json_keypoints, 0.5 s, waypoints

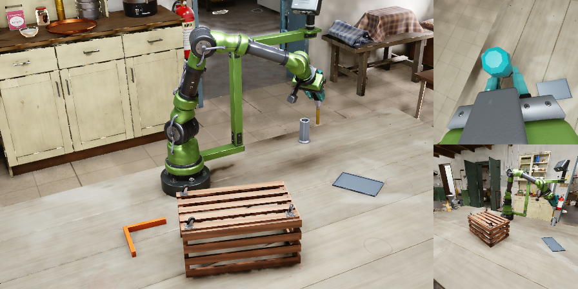R 72 473 258, -34 58 -74, 86 51 0, 29. Camera 1514 -548 981, -81 36 -46, 42 90 -4
{"arm": {"points": [113.2, 403.6, 347.1, 51.2, 460.4, 258.0, 93.6, 485.4, 258.0]}}

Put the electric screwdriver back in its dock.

{"arm": {"points": [49.7, 487.4, 329.5, -31.2, 506.8, 242.5, -24.2, 525.5, 242.5]}}
